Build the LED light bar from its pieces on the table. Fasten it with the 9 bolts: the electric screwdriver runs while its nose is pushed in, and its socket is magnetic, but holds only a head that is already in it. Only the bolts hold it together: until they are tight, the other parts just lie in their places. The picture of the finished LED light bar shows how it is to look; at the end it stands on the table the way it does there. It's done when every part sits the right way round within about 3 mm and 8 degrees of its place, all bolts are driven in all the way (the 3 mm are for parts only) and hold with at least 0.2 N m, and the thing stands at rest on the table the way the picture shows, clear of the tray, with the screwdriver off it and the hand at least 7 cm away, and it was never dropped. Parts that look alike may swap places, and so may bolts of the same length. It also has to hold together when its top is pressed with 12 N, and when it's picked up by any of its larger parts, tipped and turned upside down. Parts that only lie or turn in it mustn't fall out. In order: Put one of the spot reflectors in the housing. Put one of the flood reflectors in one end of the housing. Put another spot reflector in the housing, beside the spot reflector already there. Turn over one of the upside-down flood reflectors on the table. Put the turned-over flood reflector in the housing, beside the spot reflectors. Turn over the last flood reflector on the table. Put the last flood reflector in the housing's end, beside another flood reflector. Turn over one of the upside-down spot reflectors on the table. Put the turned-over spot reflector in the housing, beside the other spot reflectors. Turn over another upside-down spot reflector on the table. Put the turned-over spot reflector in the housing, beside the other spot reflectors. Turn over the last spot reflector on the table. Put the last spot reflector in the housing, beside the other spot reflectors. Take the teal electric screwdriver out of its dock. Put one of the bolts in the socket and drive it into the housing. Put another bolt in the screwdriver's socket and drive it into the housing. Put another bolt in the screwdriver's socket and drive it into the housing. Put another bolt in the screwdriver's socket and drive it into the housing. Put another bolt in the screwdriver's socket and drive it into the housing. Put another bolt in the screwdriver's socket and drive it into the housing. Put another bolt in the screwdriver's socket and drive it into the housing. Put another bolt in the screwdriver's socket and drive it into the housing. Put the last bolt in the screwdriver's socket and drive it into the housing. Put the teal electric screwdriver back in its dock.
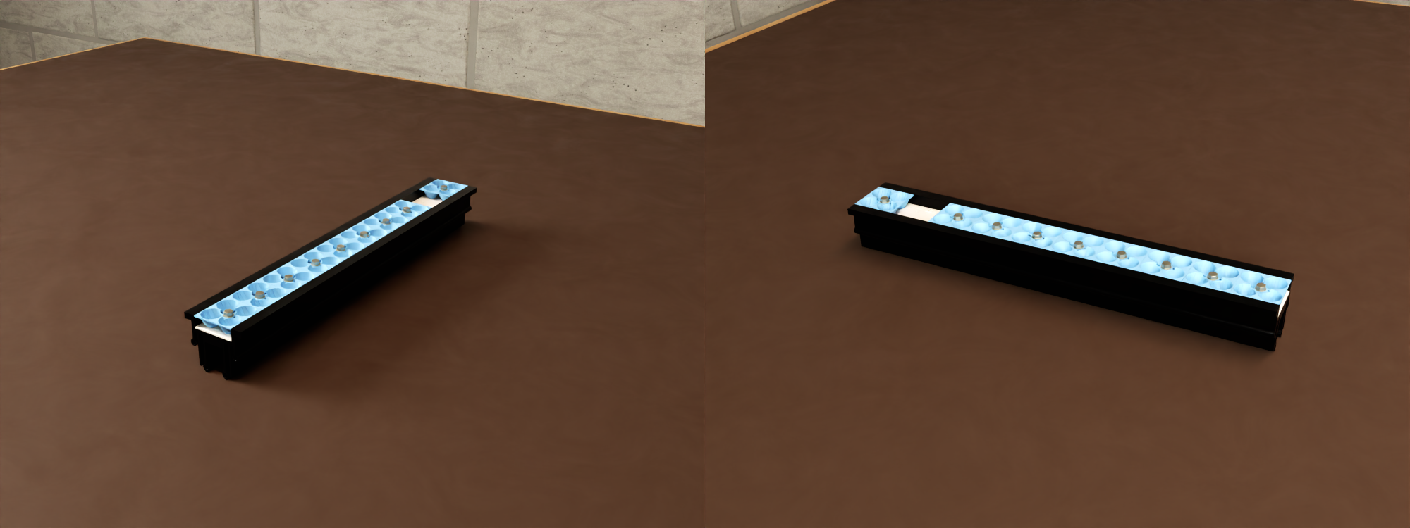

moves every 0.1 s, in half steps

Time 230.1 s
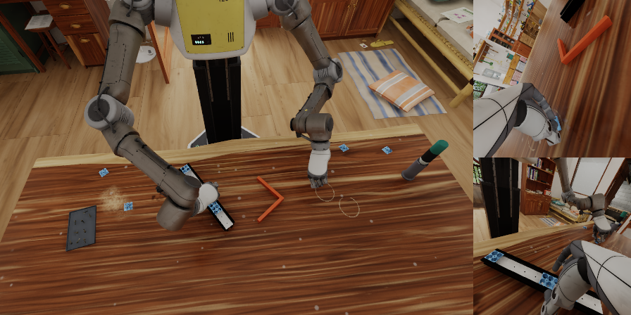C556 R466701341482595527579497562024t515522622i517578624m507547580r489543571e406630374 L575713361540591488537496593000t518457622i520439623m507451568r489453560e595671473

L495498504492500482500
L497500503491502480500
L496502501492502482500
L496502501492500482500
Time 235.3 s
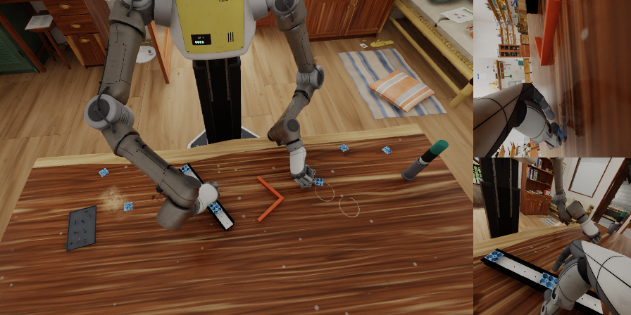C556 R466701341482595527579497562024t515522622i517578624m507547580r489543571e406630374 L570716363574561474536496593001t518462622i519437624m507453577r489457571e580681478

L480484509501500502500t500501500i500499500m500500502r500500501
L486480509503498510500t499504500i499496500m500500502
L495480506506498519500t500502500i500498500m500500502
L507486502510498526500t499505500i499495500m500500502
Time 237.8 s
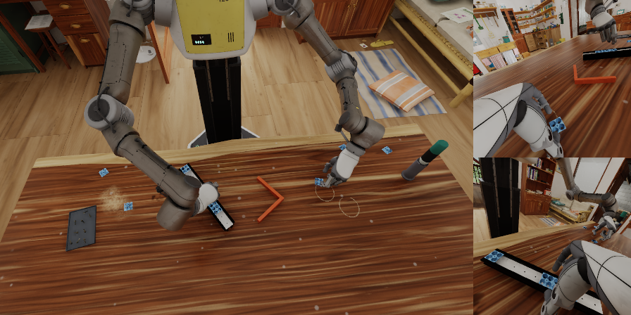C556 R466701341482595527579497562024t515522622i517578624m507547580r489543571e405630374 L578710364467594513534499594024t515477622i517421624m507453580r489457571e605662470

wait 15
Li500501500
L497502499500496500500
L497510497500492500500t500499500
L497520497500490500500
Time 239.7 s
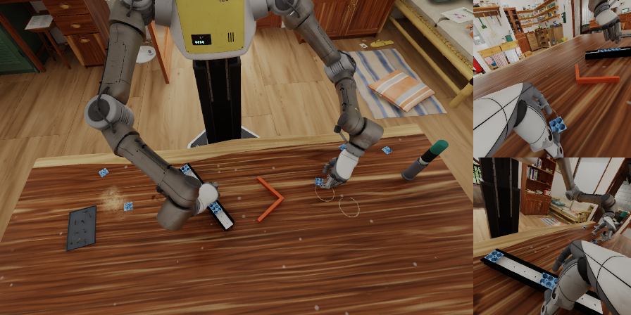C556 R466701341482595527579497562024t515522622i517578624m507547580r489543571e405630374 L578711364466593512530499595023t515477622i517422624m507453580r489457571e604662470

L497524497500488500500
L496524499500490500500
L498520501
L498514501499498498500
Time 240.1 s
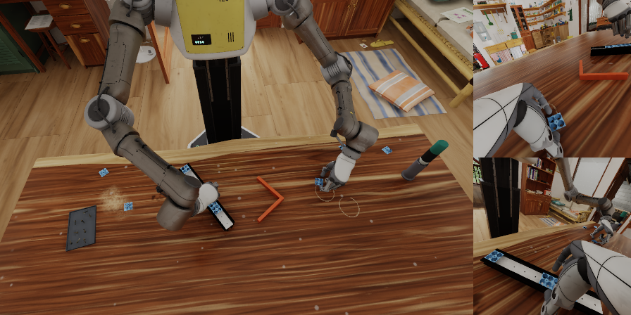C556 R466701341482595527579497562024t515522622i517578624m507547580r489543571e405630374 L578717363466593511525498597022t515476622i517422624m507453580r489457571e602665470

L498506501
hold
hold
Lt500497500i500504500
Lt501493500i501507500
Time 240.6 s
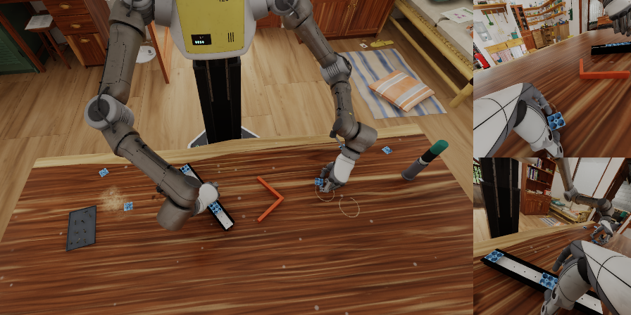C556 R466701341482595527579497562024t515522622i517578624m507547580r489543571e405630374 L578717363466594510525498597020t515475622i517424624m507453580r489457571e601666471

Li500505500
Lt501495500i501505500
Lt500499500i500501500
Lt500497499i501504498m500500499r500500499
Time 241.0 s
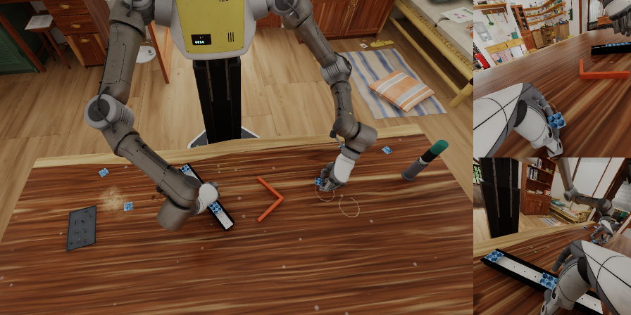C556 R466701341482595527579497562024t515522622i517578624m507547580r489543571e405630374 L578717363466594510525498597014t516471623i518428624m507453580r489457571e601666471

Li500504498m500500496r500500497
L499494503t500496499i500505498
L499490503t500496499m500500496r500500497
L499488503m500500497r500500497
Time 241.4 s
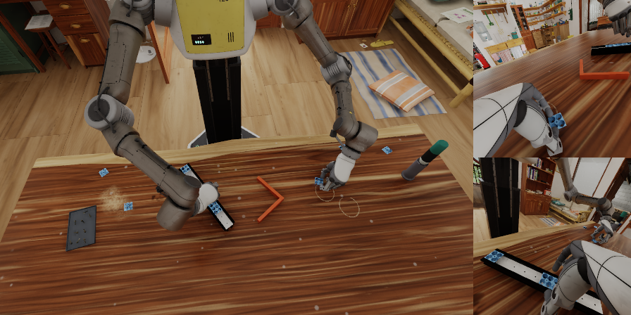C556 R466701341482595527579497562024t515522622i517578624m507547580r489543571e405630374 L578716363466594510525498597011t516469622i518430623m507453575r489457568e601665471

L498482501m500500497r500500497
L496474501m500500497r500499497
L496474501m500499498
Lt500497499r500499498
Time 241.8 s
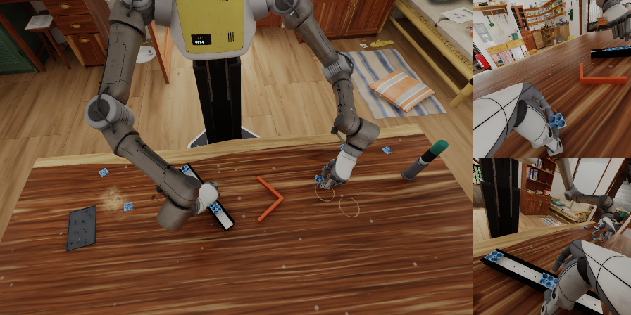C556 R466701341482595527579497562024t515522622i517578624m507547580r489543571e405630374 L578712363466594510525498597011t516469622i518430623m507452572r489456565e603664471

Lt500497499r500499499
hold
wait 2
Lt500497500
hold
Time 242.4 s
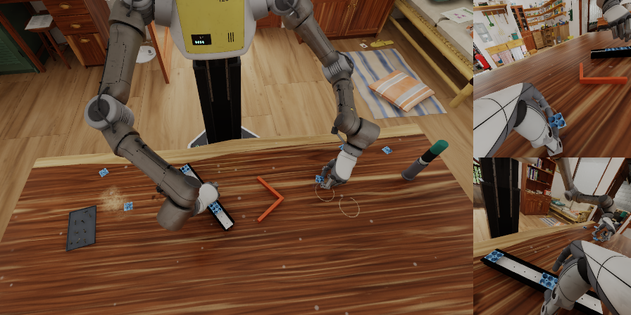C556 R466701341482595527579497562024t515522622i517578624m507547580r489543571e405630374 L578712363466594510525498597012t517469622i518430623m507452572r489455564e603664471

hold
Lt500496499
Lt500496499
Lt500496499
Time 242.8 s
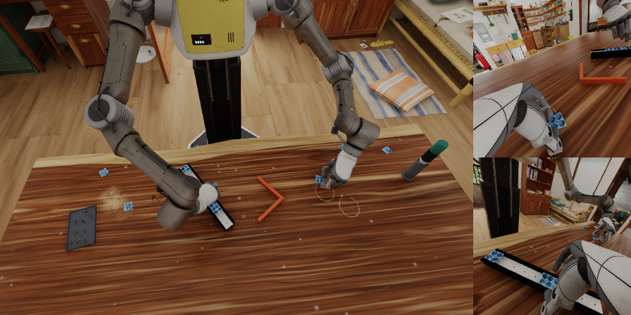C556 R466701341482595527579497562024t515522622i517578624m507547580r489543571e405630374 L578712363466594510525498597011t517469622i518430623m507452572r489455564e603664471

Lt500496499
Lt500496499
Lt500497499
Lt500497499
Lt500497499
Lt500497499
Lt500497499
Lt500497499
Lt500496499
Lt500496499
Lt500496499i501504500
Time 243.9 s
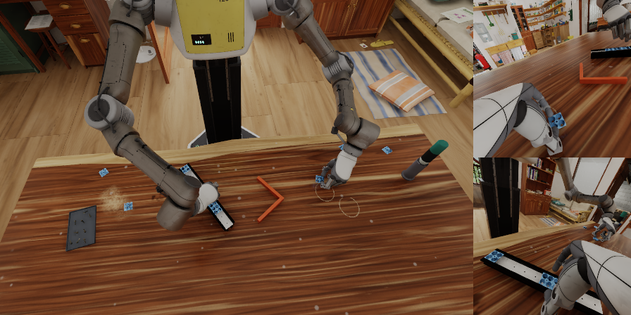C556 R466701341482595527579497562024t515522622i517578624m507547580r489543571e405630374 L578712363466594510525498597011t517468622i518430623m507452572r489455564e603664471

Lt500497499
Lt500497499
Lt499497499
Lt500497499
Lt500496499
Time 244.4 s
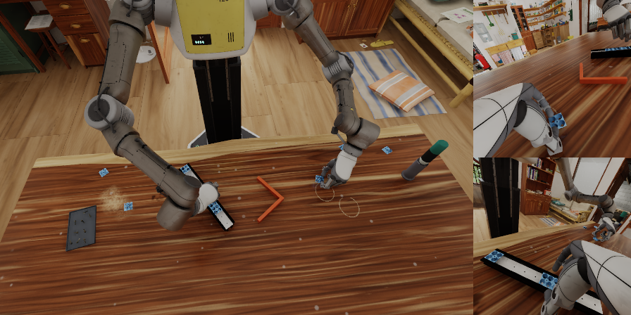C556 R466701341482595527579497562024t515522622i517578624m507547580r489543571e405630374 L578712363466594510525498597011t517468622i518430624m507452572r489455564e603664471

Lt500496499
Lt500497499
Lt500497499i500504498
Lt500497499
Lt500497499
Lt500496499
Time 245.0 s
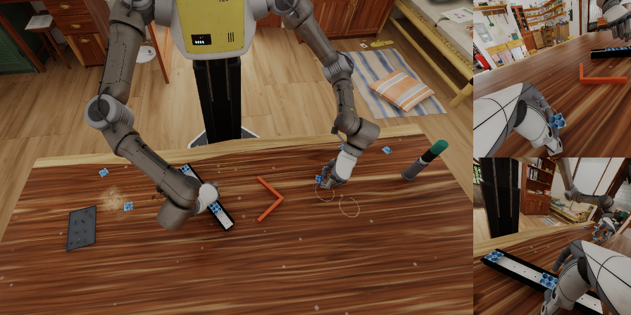C556 R466701341482595527579497562024t515522622i517578624m507547580r489543571e405630374 L578712363466594510525498597011t517469622i518431624m507452572r489455564e603664471

Lt500496499
Lt500496499
Lt500496499
R494498502500504500500 L494490500t500496499
R490498503500510500500 L486480496500502500500t500496499
R482496502500520500500 L469466489500506500500t500496499
R475496502503530501500 L453454483500510500500t500496499
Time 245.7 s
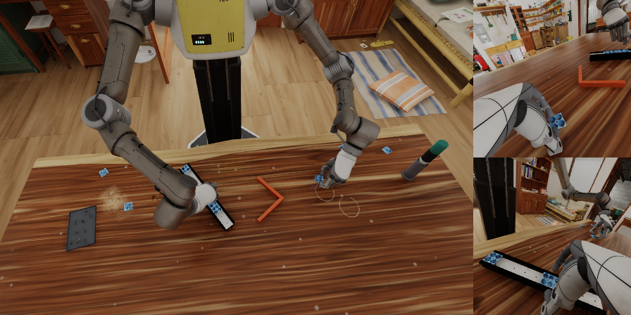C556 R465701341484595528583498556024t515522622i517578624m507547580r489543571e401631375 L575709362466593511527498596011t517469622i518431624m507452572r489455564e603664469

R469496501503536501500 L435448479500514500500t500496499
R468496504503538501500 L424452472498516501500t500496499
R467496502503540501500 L414464468498516501500t500496499
R470498503503540501500 L410478468499518498500t500496499
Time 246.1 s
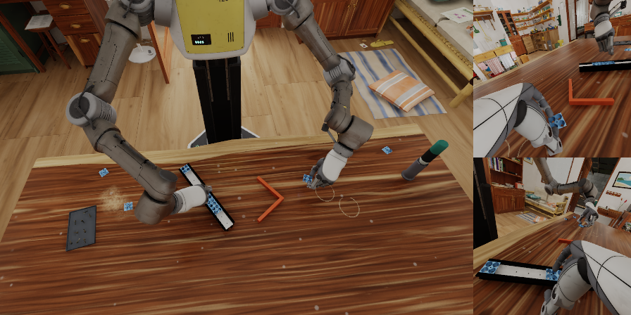C556 R459700341491594533595498531024t515522622i517578624m507547580r489543571e388632379 L560700356468594514537499593011t517469622i518431624m507452572r489455564e601663459

R470498503504540499500e443500524 L409488464499518498500t500496499
R471496503504538499500 L408494462498518501500t500496499
R470496503502538499500 L408498460498518501500t500496499
R470496503502540499500 L410500461498520501500t500496499
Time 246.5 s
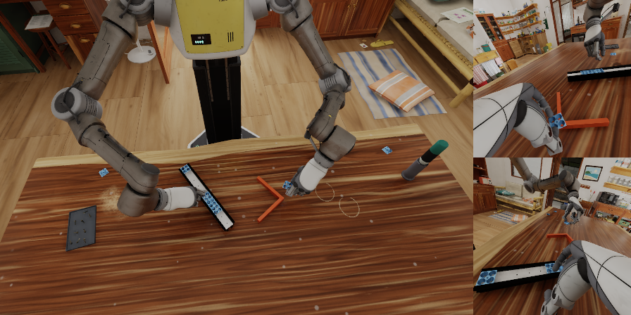C556 R453700342500593537600498503024t515522622i517578624m507547580r489543571e376632385 L541699348470594518549499587011t517469622i518431624m507452572r489455564e594664445

R468498504504540499500 L410498461498520501500t500496499
R470498503504540499500 L408496462498518501500t500496499
R470498503502540499500 L407494464497518499500t500496499e440500431
R470498505502540499500 L405494465497518499500t500496499
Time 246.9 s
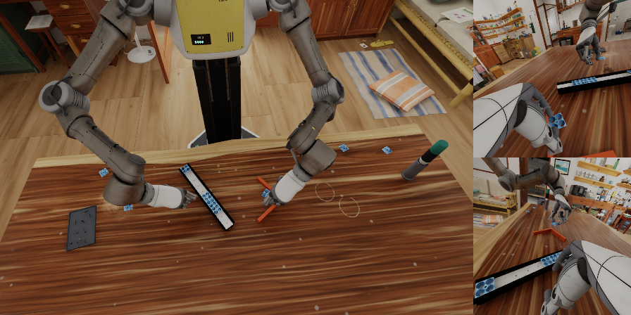C556 R448700342510592538597498477024t515522622i517578624m507547580r489543571e364631393 L524699341473594521559500580011t517469622i518431624m507452572r489455564e583664430

R469498508504538499500 L405494465498518501500t500496499
R470498505504538499500 L408498466498518501500t500496499
R471500503501540497500e458488534 L408504466498518501500t500496499
R472500505501540497500 L408510466498518501500t500496499
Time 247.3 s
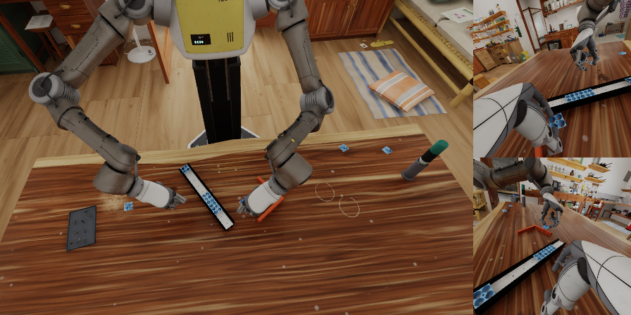C556 R442700343522591534585499448024t515522622i517578624m507547580r489543571e354629401 L502699333476594524571500570011t517469622i518431624m507452572r489455564e570662417

R470498505501540497500 L414516466497516499500t500496499
R471500507504540499500 L423522468496514499500t500496499
R473498507504540499500 L442518476496512501500t500496499
R475496506501540497500 L462512487498508501500t500496499
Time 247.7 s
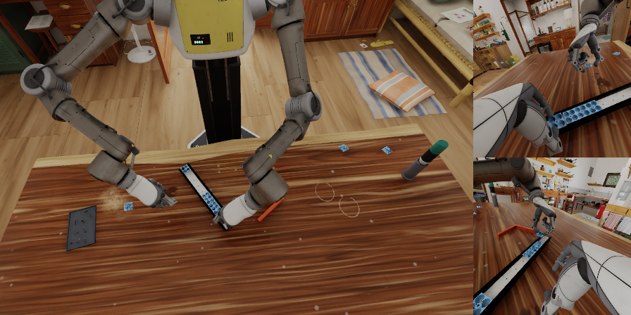C556 R436700343533590529566500425024t515522622i517578624m507547580r489543571e346627409 L485703326479594526579500561011t517469622i518431624m507452572r489455564e556657406

R475498506501540497500 L482504495t500496499
R473500507501538497500 L496500499t500496499
R473500507501538497500 L501498502498500501500t500496499
R473500507501540497500 Lt500496499
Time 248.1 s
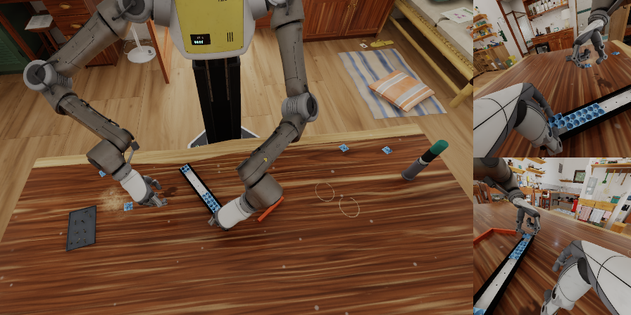C556 R430699344541589519543500410024t515522622i517578624m507547580r489543571e341632420 L483704325480594526580500560011t517469622i518431624m507452572r489455564e553657405

R473500507501540497500 Lt500496499
R475502508501540497500 Lt500496499
R475502506501540497500 Lt499496499
R475502506499540496500 Lt499496499
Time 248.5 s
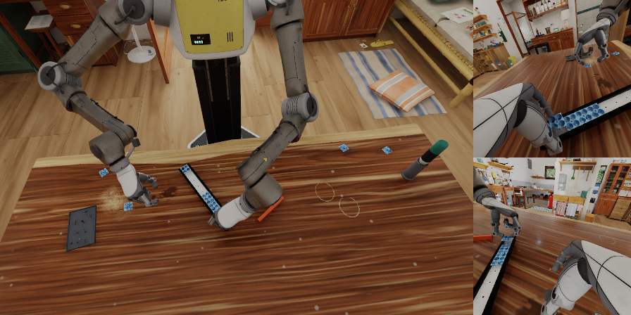C556 R425700344547588508515500401024t515522622i517578624m507547580r489543571e340642432 L483704325480594526580501560011t517469622i518431624m507452572r489455564e553657405

R473500507499540496500 Lt499496499
R471502509501542497500 Lt499496499
R473502508501542497500 Lt499496499
R475502508499540498500 Lt499496499
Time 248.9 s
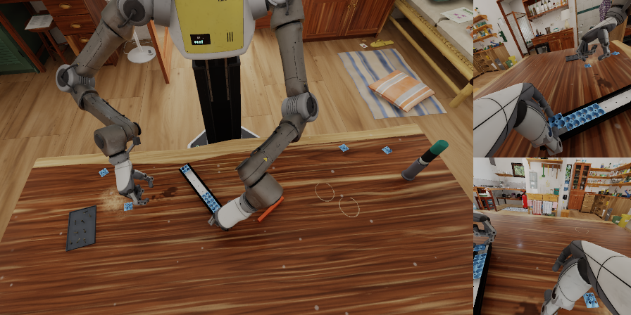C556 R419700345550587493486500401024t515522622i517578624m507547580r489543571e343653444 L483704325480594526580501560011t517469622i518431624m507452572r489455564e553657405

R477500507499540498500 Lt499496499
R477502507499540498500 Lt499496499
R475506506499540498500 Lt499496499
R475510506499540498500e541546525 Lt499496499
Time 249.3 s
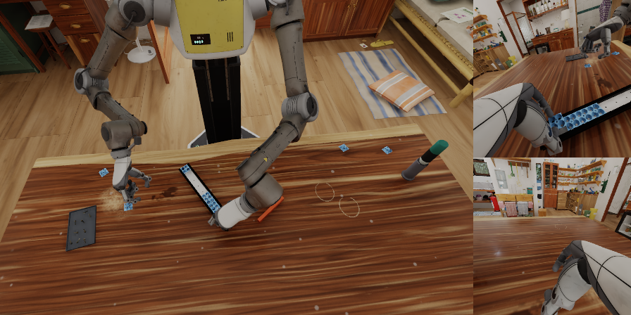C556 R413700345548585479458501409024t515522622i517578624m507547580r489543571e351663453 L483704325480594526580501560011t517469622i518431624m507452572r489455564e553657405

R477514505499540498500 Lt499496499
R477516505499540498500 Lt499496499
R477518507499540498500 L503498501t499496499
R479518507499540498500 Lt499496499
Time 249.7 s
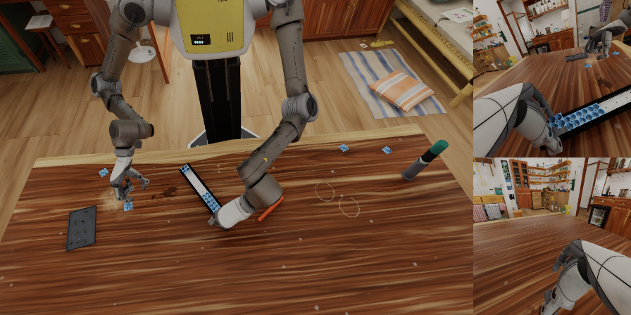C556 R407703345541584465434501425024t515522622i517578624m507547580r489543571e360672459 L483704325480594526580501560011t517469622i518431624m507452572r489455564e553657405

R479518507500540500500e556538510 Lt499496499
R478518505498540501500 Lt499496499
R478518505497540499500 Lt499496499
R481518506497540499500e556530499 Lt499496499
